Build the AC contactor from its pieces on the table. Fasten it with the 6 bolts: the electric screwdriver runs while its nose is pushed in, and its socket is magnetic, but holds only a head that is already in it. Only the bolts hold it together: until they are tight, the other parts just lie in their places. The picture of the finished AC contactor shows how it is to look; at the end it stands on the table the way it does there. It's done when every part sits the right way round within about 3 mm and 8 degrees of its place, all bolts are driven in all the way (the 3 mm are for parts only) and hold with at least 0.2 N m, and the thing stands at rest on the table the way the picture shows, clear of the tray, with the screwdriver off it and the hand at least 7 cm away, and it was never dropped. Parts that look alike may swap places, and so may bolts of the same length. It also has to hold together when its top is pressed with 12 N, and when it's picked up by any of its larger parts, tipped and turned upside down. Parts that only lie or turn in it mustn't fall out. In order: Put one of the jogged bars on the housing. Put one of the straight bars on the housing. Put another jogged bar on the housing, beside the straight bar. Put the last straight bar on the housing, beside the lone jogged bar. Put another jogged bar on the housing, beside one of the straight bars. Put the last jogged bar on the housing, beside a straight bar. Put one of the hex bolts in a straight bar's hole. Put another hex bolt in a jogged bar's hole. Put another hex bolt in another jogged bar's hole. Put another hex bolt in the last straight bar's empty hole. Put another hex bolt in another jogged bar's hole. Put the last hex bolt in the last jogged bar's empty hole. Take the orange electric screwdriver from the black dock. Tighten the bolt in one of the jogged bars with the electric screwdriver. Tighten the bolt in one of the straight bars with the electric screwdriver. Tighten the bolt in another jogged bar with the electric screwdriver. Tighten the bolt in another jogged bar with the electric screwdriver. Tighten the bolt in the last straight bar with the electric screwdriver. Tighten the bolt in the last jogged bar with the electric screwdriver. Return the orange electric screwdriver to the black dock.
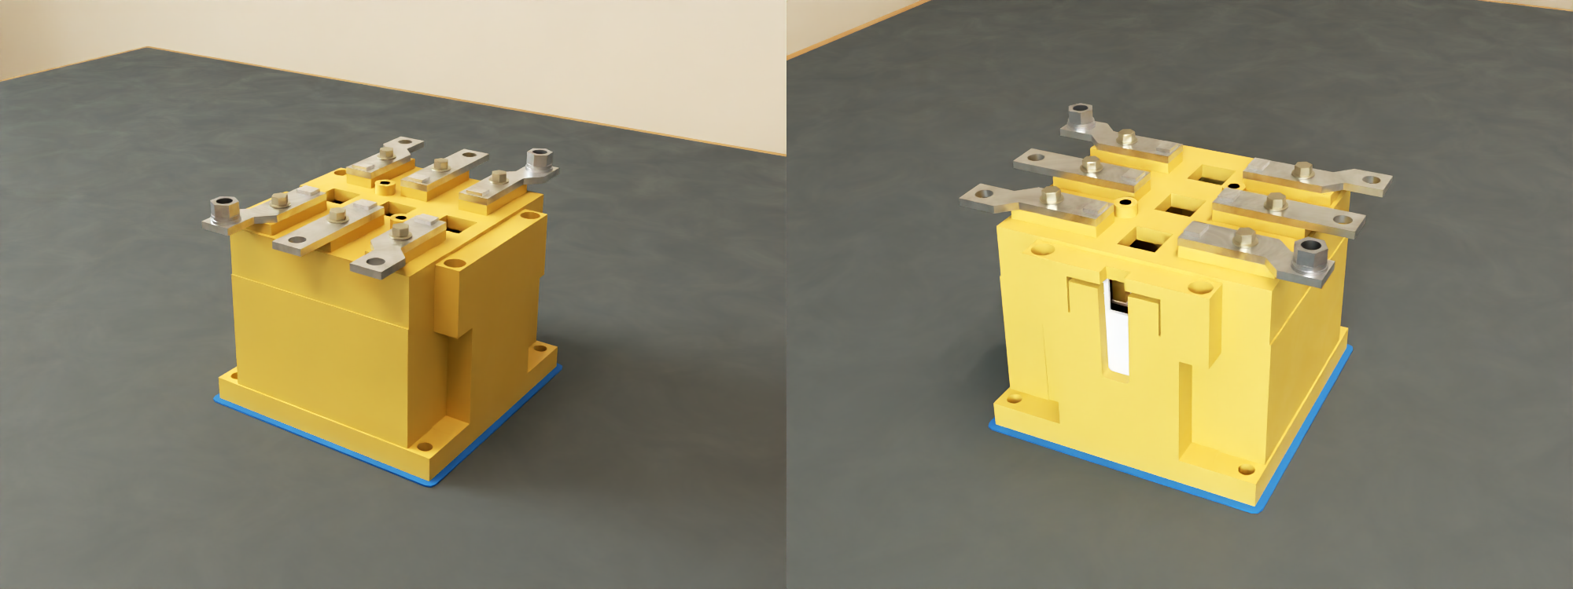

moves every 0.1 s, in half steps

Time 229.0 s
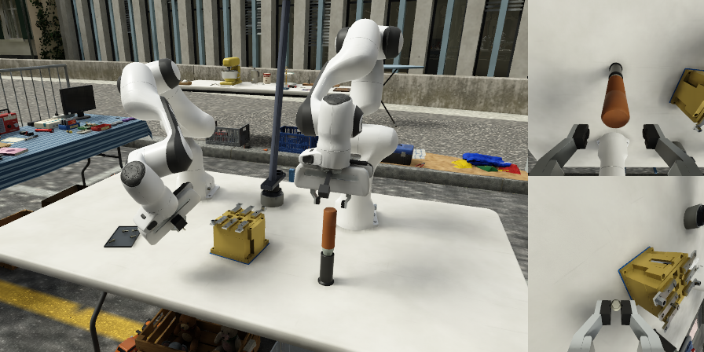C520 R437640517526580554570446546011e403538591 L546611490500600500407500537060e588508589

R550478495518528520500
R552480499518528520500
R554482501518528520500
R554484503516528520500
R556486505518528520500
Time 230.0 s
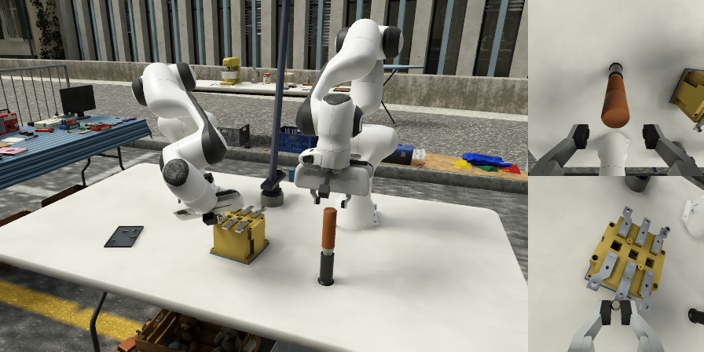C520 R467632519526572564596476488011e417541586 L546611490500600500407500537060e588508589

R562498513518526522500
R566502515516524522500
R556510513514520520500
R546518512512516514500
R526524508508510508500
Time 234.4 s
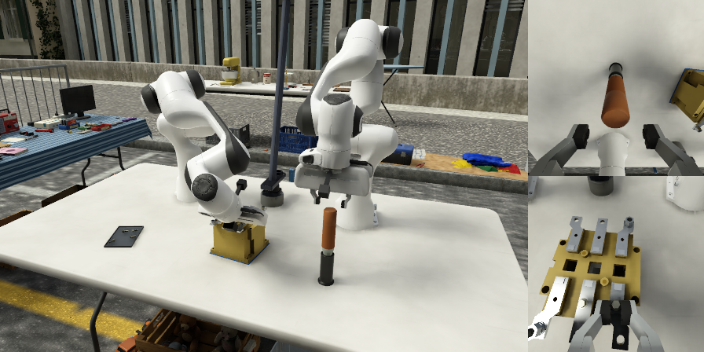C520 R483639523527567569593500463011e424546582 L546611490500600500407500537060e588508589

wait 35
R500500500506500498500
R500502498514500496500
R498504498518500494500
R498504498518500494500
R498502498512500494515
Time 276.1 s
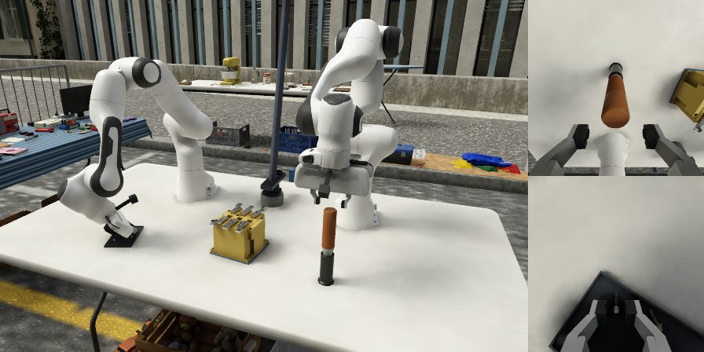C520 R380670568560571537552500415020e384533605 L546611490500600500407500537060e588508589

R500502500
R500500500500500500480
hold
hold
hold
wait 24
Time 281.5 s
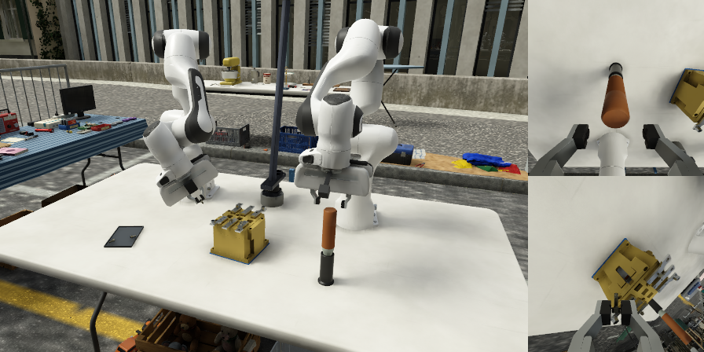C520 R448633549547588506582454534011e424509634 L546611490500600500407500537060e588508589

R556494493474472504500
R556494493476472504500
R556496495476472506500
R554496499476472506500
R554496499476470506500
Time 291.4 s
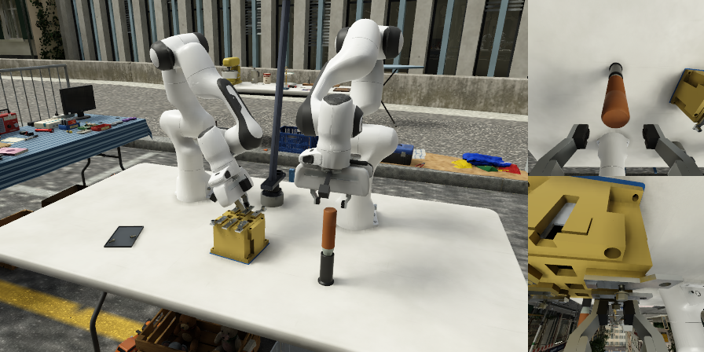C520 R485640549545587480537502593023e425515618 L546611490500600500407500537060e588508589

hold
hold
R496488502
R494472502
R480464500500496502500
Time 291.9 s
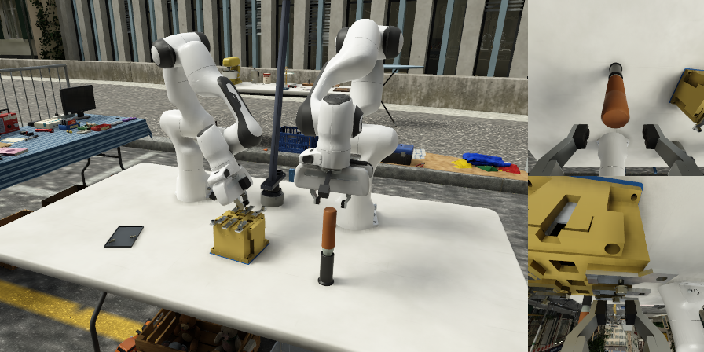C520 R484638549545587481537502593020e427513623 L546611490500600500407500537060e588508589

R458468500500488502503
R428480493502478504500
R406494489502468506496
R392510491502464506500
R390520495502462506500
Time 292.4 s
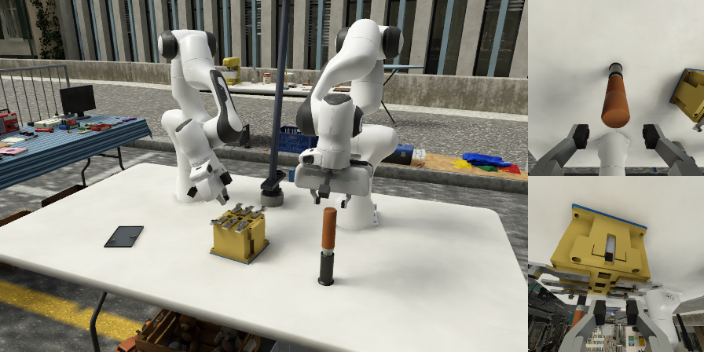C520 R465634548544589491515502599019e429510634 L546611490500600500407500537060e588508589

R390528499502462506500
R392534503502462504500
R394538509502464502500
R396542513504464502500
R398544517504462500500
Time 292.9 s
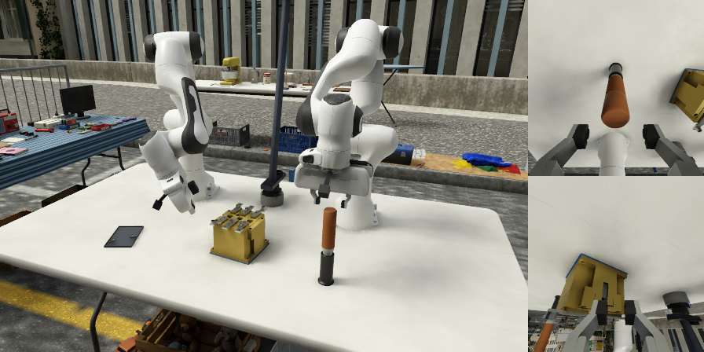C520 R437643549541591508480500598018e417512626 L546611490500600500407500537060e588508589

R398542517502462500500
R396538517502464500500
R396536517504464498500
R394534517504464496500
R394530515504464496500
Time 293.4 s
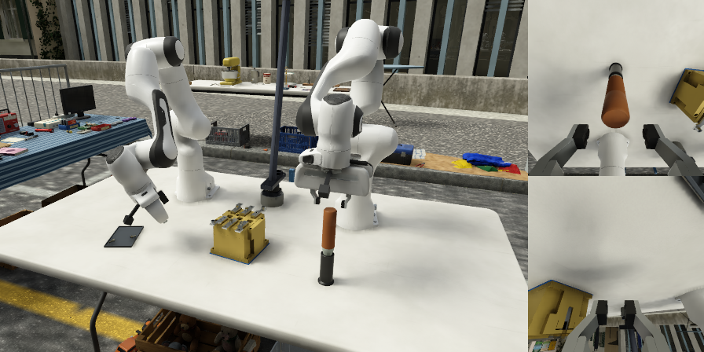C520 R410653553538589525447499585018e400518618 L546611490500600500407500537060e588508589

R392528513504464494500
R392530511504464494500
R406536509504468494500
R426542505504476496500
R456538502504486498500
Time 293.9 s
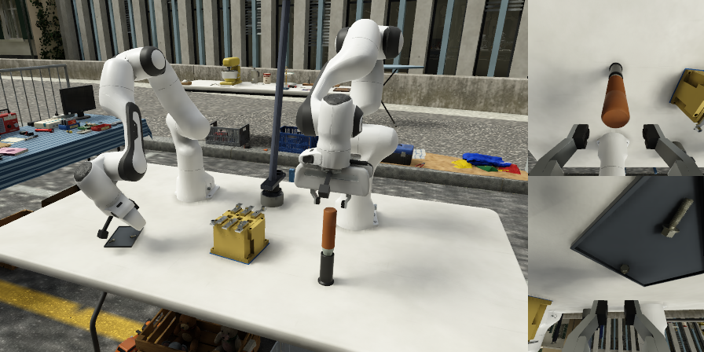C520 R384662556533586539424500565018e386527612 L546611490500600500407500537060e588508589

R482530500
R498516498500498500500
hold
R502500498
hold
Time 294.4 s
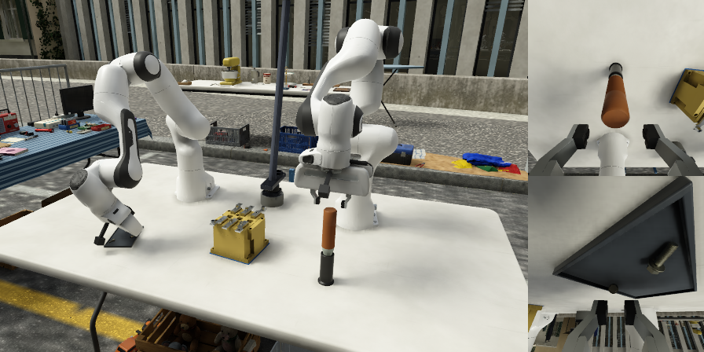C520 R382666556532586540422500563018e383530610 L546611490500600500407500537060e588508589

hold
hold
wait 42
R500504500
R498510500500502500500
R500514500
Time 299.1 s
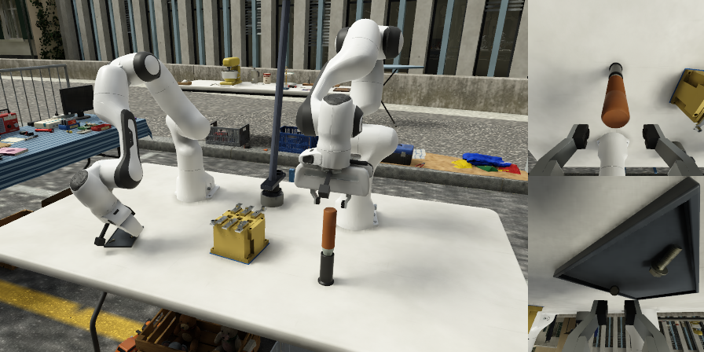C520 R382667556533586540423500563018e382531609 L546611490500600500407500537060e588508589

R500510500
R500508498
R500506500
R502506500
R500506500
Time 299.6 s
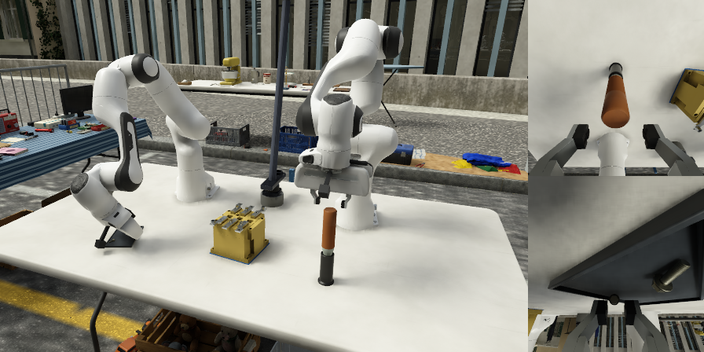C520 R382669556533586540423500564018e382532608 L546611490500600500407500537060e588508589

hold
R500504500
R500502498498500500482
hold
hold
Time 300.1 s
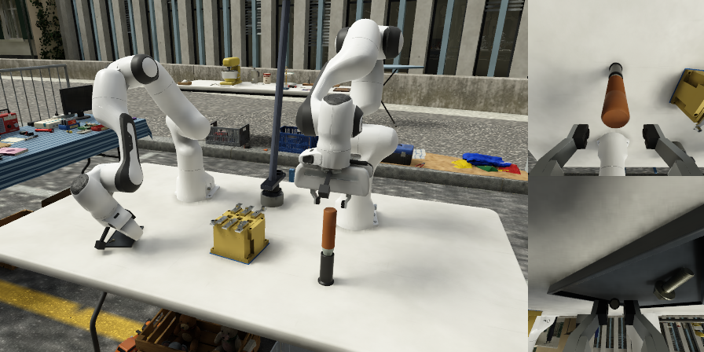C520 R382670556533586539423500564011e381532608 L546611490500600500407500537060e588508589

hold
hold
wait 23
R500488500
R502470500
R510458488500502506500
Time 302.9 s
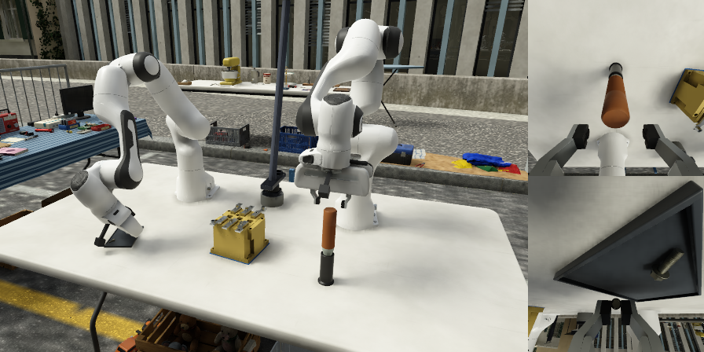C520 R382666556532586539423500564011e382531609 L546611490500600500407500537060e588508589

R524456476500504512500
R546458458498508520500
R563462445494510528500
R575466439494512532500
R577468441492512534500
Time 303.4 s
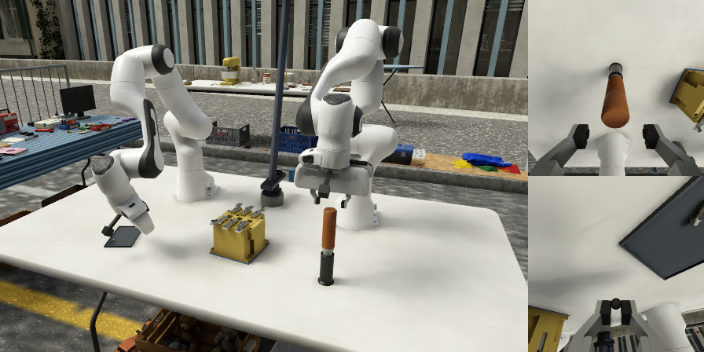C520 R397656543516593534431486571011e395524610 L545611490500600500407500537060e588508589

R579466447490514534500
R579462453488514534500
R578456459488514532500
R578452467486514532500
R580448473486512532500
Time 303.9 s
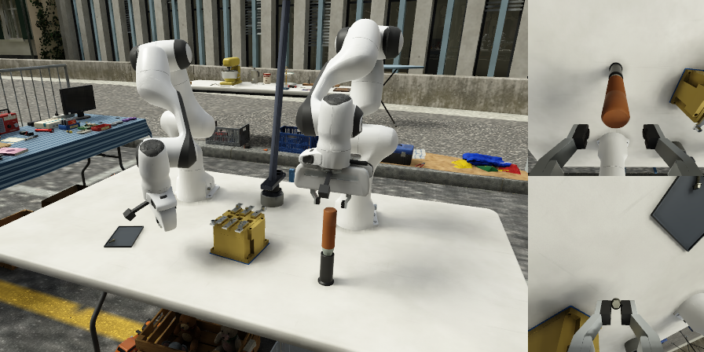C520 R417645532491597522448476582011e409519611 L546611490500600500407500537060e588508589

R580448477484512530500
R580450483484514530500
R580454487482514530500
R580458491482514530500
R580464497482514528500
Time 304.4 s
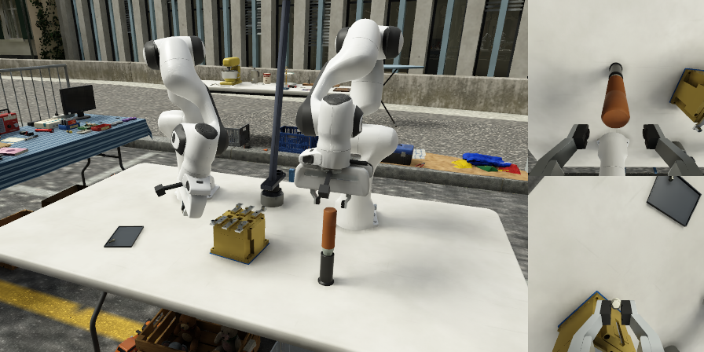C520 R439633529467594510466478592011e421516615 L546611490500600500407500537060e588508589

R582474501480514528500
R582482503478512528500
R582496507478512528500
R580506509478512526500
R568522511480508522500
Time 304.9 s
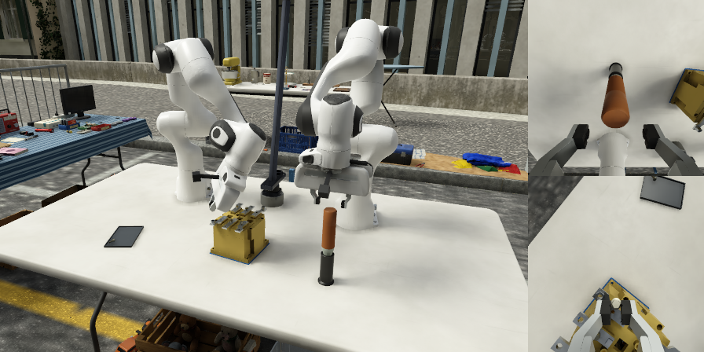C520 R460631530446584497482492598011e429518612 L546611490500600500407500537060e588508589

R552532509484506516500
R530532504492504510500
R512528502
R500516500
hold
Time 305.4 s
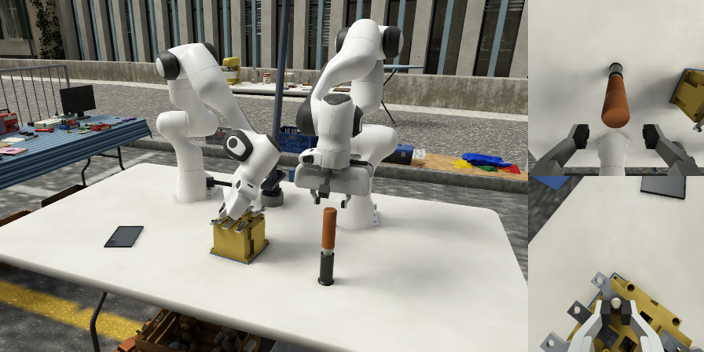C520 R465638531441581494484496599011e434522606 L546611490500600500407500537060e588508589

hold
hold
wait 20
R500502500
R498504500
R498506500
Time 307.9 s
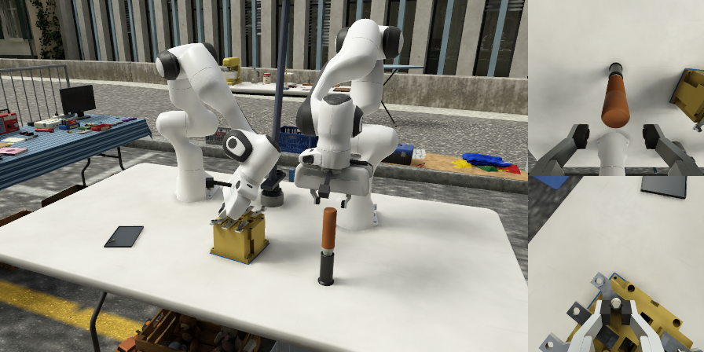C520 R465638531441581494484496599011e433522606 L546611490500600500407500537060e588508589

hold
R500504500
R500506498
hold
R500502500
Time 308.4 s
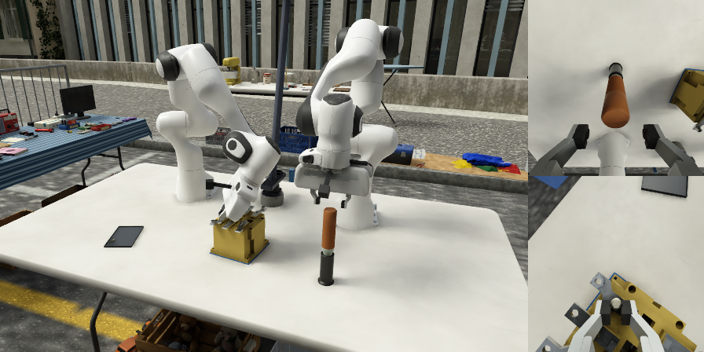C520 R465639531441581494484496599011e433523605 L546611490500600500407500537060e588508589

R500500500
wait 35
R500500500498500504500
R502500500496500514500
R502502500494500522500
R502502500496500522500
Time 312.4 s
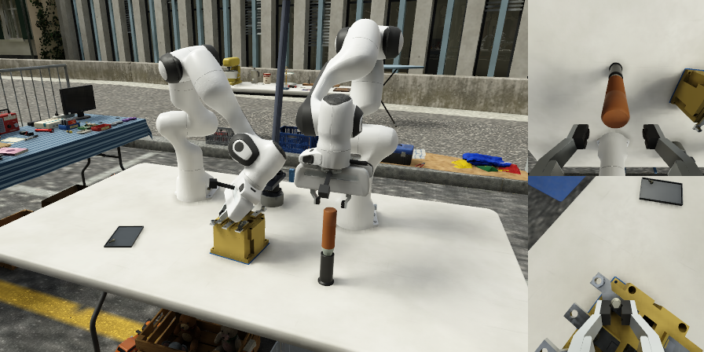C520 R465639531433574492485497599011e436525604 L545611490500600500407500537060e588508589

R502502500496500516515
R500500500498500508509
R500500500
hold
R502494502
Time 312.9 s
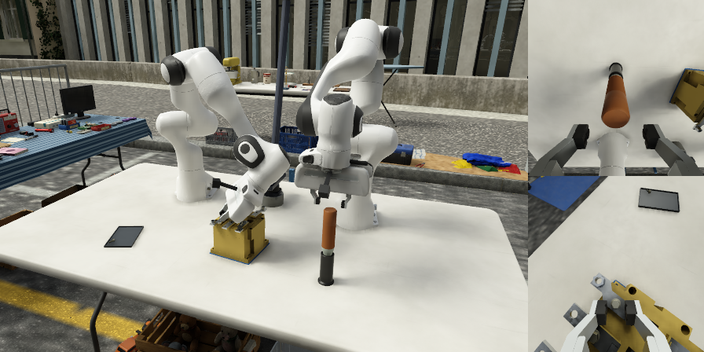C520 R465639531430570491485498599020e438526602 L546611490500600500407500537060e588508589

R506480502
R502466502
R486464504500498498500
R458472510500496498500
R426486513500492500500
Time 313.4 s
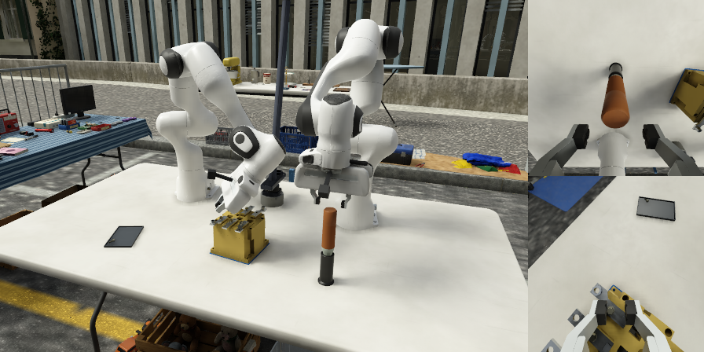C520 R460632533430571489482498598020e436521608 L546611490500600500407500537060e588508589

R402500517500490500500
R388512517500490498500
R388520519500490498500
R388526519500490498500
R390530517500488498500
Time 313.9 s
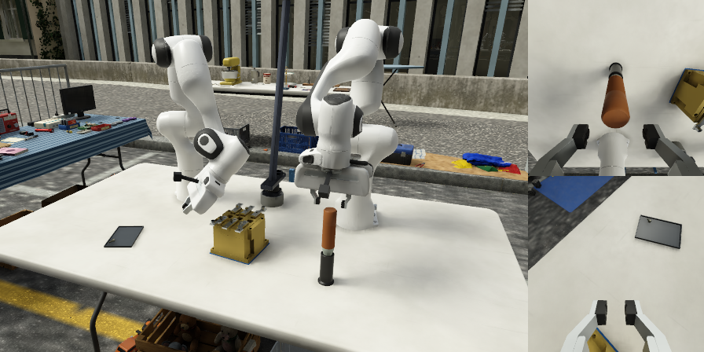C520 R431637537432571482472498596020e428515619 L546611490500600500407500537060e588508589

R390534513500488498500
R392538513500486500500
R394542513500486500500
R396544513500484500500
R396544515500484498500
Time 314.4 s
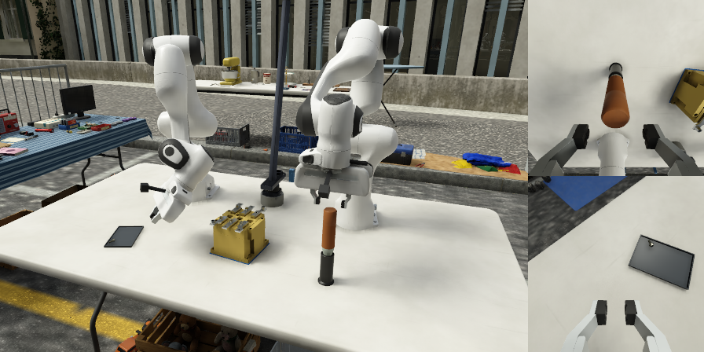C520 R404647541436572473459499591020e419515618 L546611490500600500407500537060e588508589

R394542517498482498500
R394536521498482500500
R394532523498484502500
R394532525498484502500
R402536525500486500500
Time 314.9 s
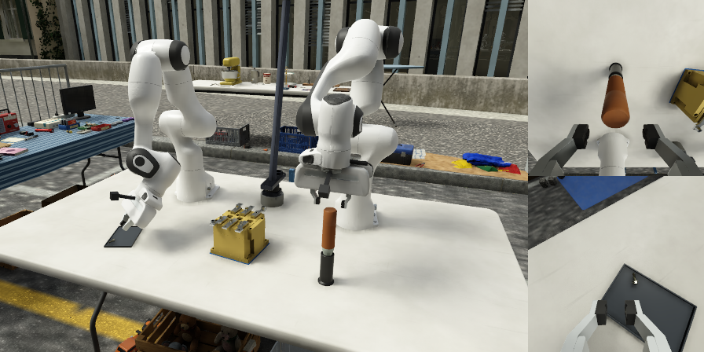C520 R376657547441571462446500584020e408518614 L546611490500600500407500537060e588508589

R422544519500490500500
R450546511500494500500
R476538506500496502500
R492522500
R500510498
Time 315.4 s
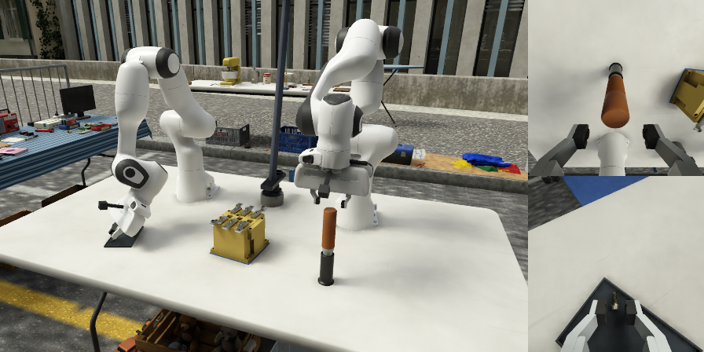C520 R366666549443571459442500581020e400524607 L545611490500600500407500537060e588508589

hold
R502500500
hold
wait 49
R500504500e490502502
R498510500500498500500
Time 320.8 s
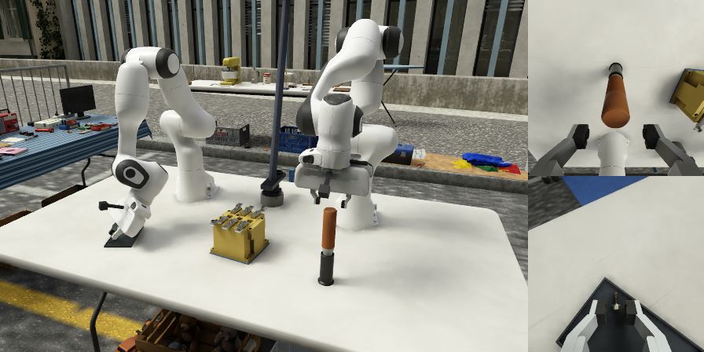C520 R367666548443571459442500581020e400524607 L546611490500600500407500537060e588508589

R496516500
R498516498
R500512500
R502508502
R500504500
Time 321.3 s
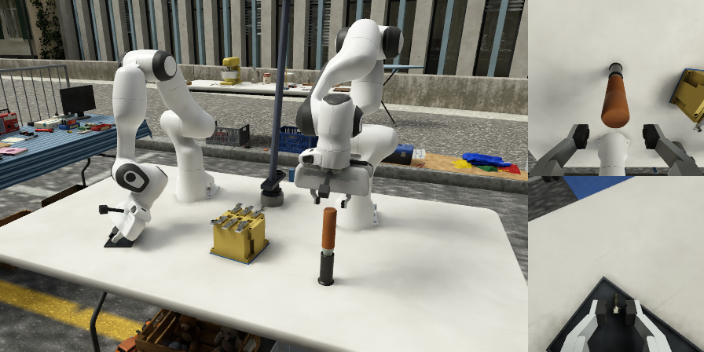C520 R366669548443571459441500581020e398526605 L546611490500600500407500537060e588508589

R500502500
hold
R500500500500500500480
hold
hold
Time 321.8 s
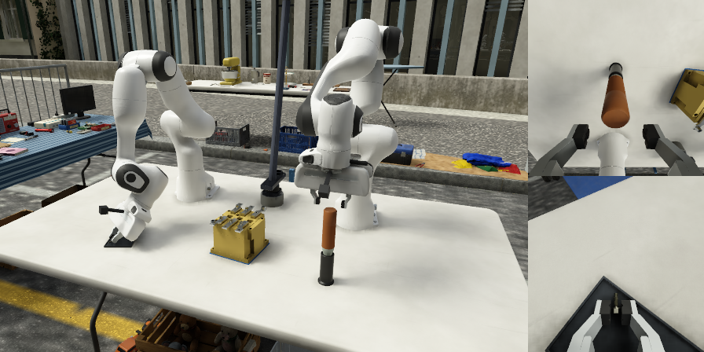C520 R366670548443571459441500581011e398527604 L546611490500600500407500537060e588508589

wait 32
R500496500
R500484500 L506494498
R504466500500498500500 L514488496e498500510
R518452498506496500500 L524478494
R538448498514494500500 L532470492
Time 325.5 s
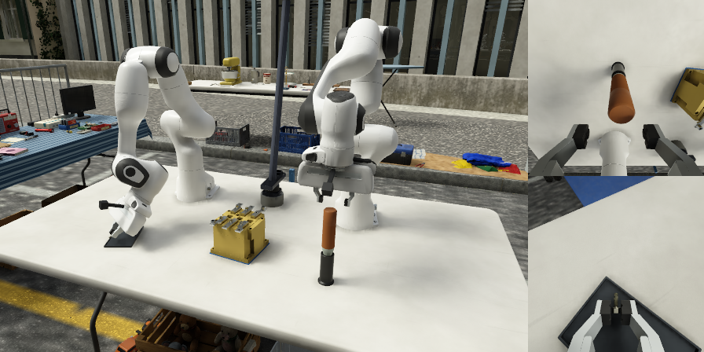C520 R368664549443572459440498580011e400522609 L548609490500600500407500537060e589508591

R566454497522490500500 L544462488
R588466499528486500500 L554460487
R596474499532482500500 L560462483
R596478501534482498500 L562468481
R594480503532480498500 L566472479
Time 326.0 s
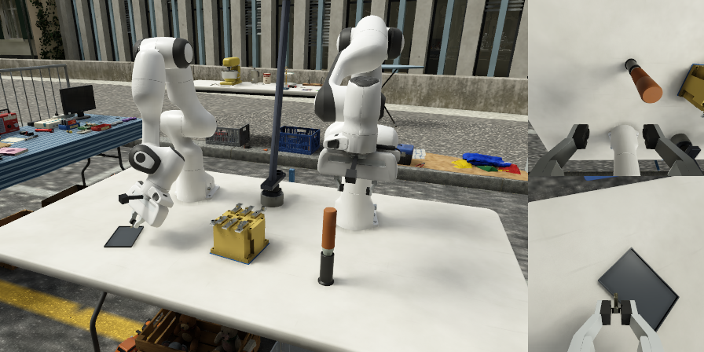C520 R389655548447580471430478568011e411516617 L562599486500600500407500537060e592508595

R594480505532480496500 L568476479
R592476507532480496500 L562480481
R590470509532480494500 L554484485
R588466511530480494500 L544488488
R586462511530480492500 L532490490
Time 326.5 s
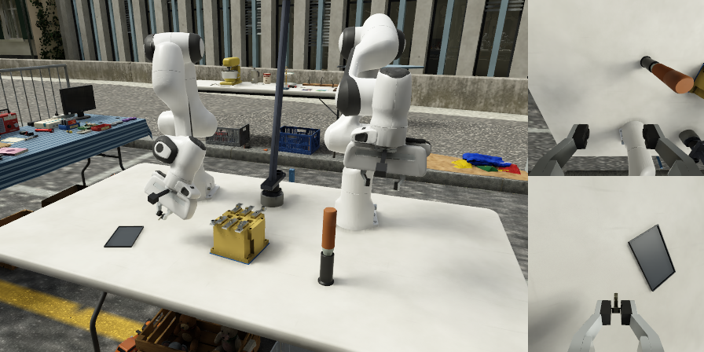C520 R413647550454587486419464546011e420512626 L577594481500600500407500537060e593508595

R588460511530478492500 L522494494
R586458509530478490500 L514498496
R586458507530478490500
R586460507530478490500 L502500500
R588462505528478488500
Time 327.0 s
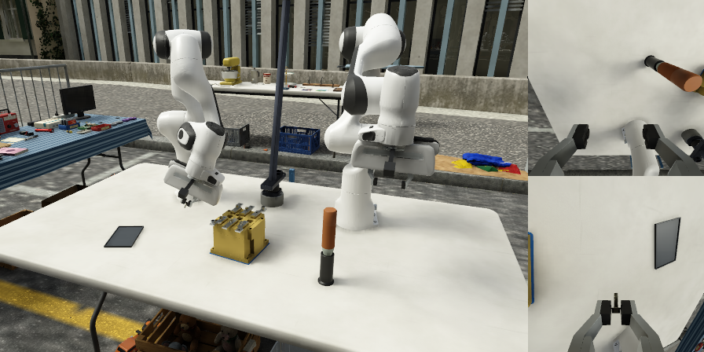C520 R436637553462592501409462517011e426510634 L581593480500600500407500537060e593508595

R590464501528478486500
R592468495528478486500
R594474491528478486500
R596480487526478484500
R598486485524478484500
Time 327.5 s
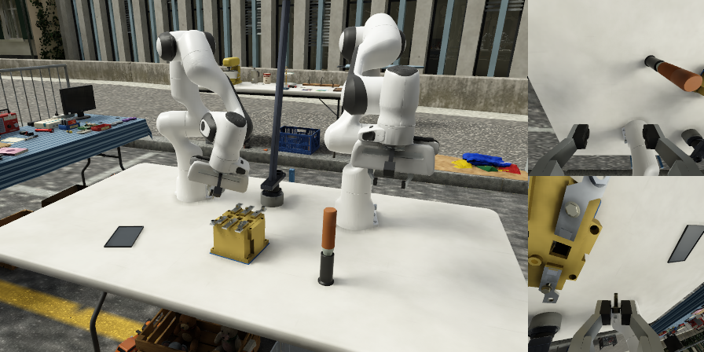C520 R460629552471594517404473489011e430511630 L581593480500600500407500537060e593508595

R600494481524478482500
R602500477524478482500
R602510473524478480500
R598520473520480482500
R578532477516484484500
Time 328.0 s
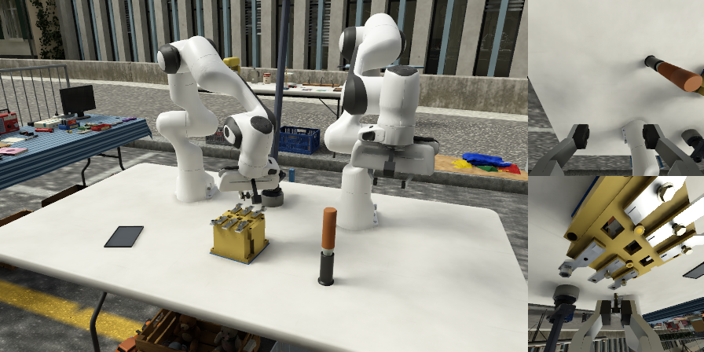C520 R487630546481593532406493465011e434520611 L581593480500600500407500537060e593508595

R554540483510490488500
R526536490504496494500
R508526496
R500512498
R498506500
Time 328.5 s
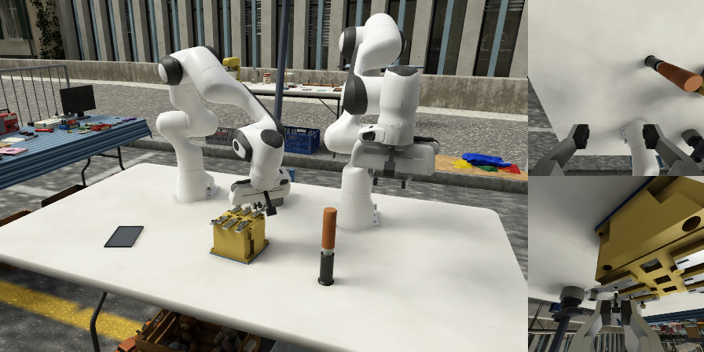C520 R494637544484592536408499461011e436526602 L581593480500600500407500537060e593508595

hold
hold
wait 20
R502502500
R502504502
R502506502
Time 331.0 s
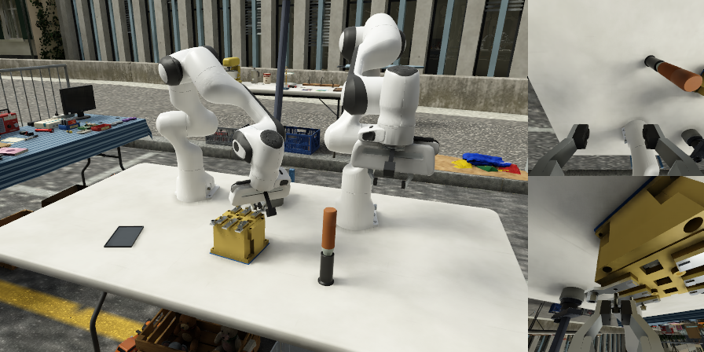C520 R494638544484592536408499461011e436526602 L581593480500600500407500537060e593508595

R500506502
R500506500
R500504500
R502504500
hold
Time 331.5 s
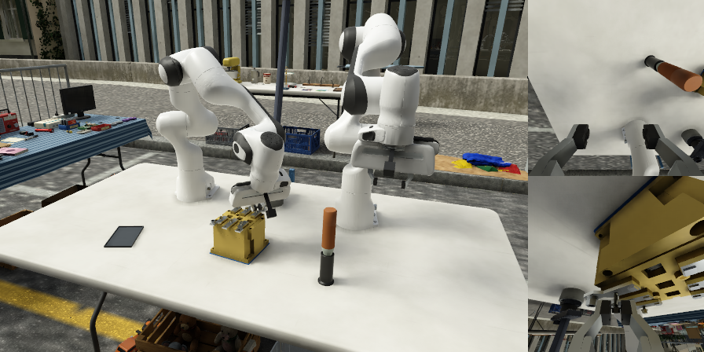C520 R494639544484592536408499461011e436526602 L581593480500600500407500537060e593508595

R500502500
hold
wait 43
R500500500502500500500
R500502500508500502500
R500502498514500506500
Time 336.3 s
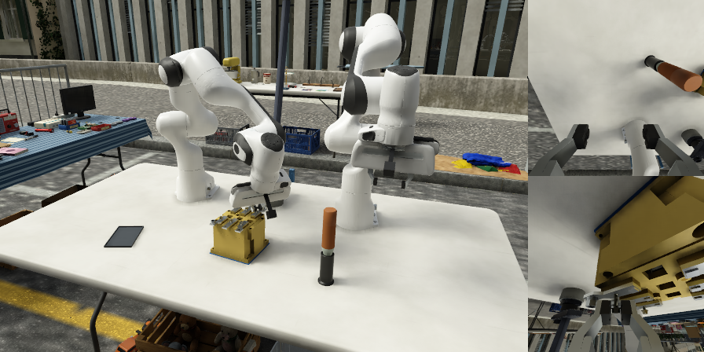C520 R494639544484591538408500461011e436527600 L581593480500600500407500537060e593508595

R500504498516500506500
R500504498514498506515
R500504500508500504509
hold
R500500500500500500500
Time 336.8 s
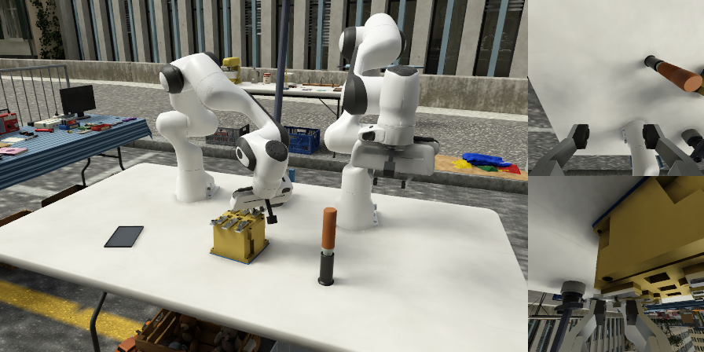C520 R494640544480586546408499461026e437531596 L581593480500600500407500537060e593508595

R500498500 L498500500
R502484496 L492502502
R500470494 L482502504
R484458494496502500500 L466504508
R462458498494504500500 L452506511
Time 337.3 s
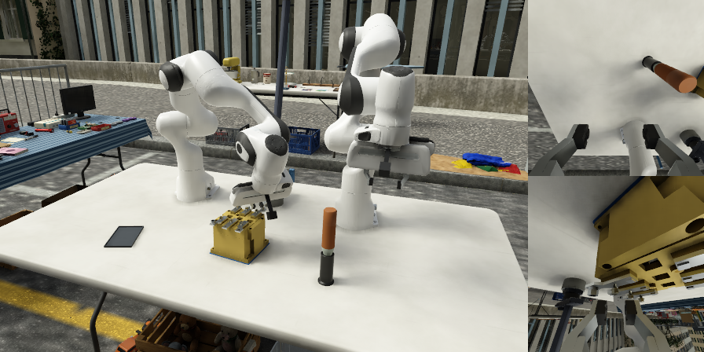C520 R493635543480587545408499461020e436529598 L577594481500600500407500537060e593508595

R434464499492506500500 L440510515e488500502
R410472505490508500500 L432512517
R394478507486510498500 L428514519
R392480509486510498500 L426518521
R388486509486512500500 L428524523
